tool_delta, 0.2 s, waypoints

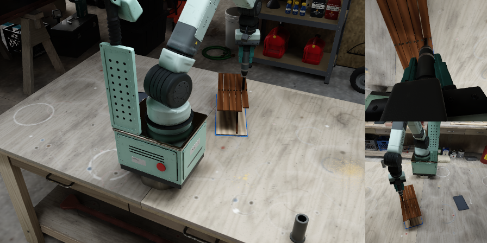R 253 727 1457, 1 100 1, 100 -1 -8, 31. Camera 1003, -1 58 81, 100 1 0

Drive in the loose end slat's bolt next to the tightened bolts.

R498499506501499500490
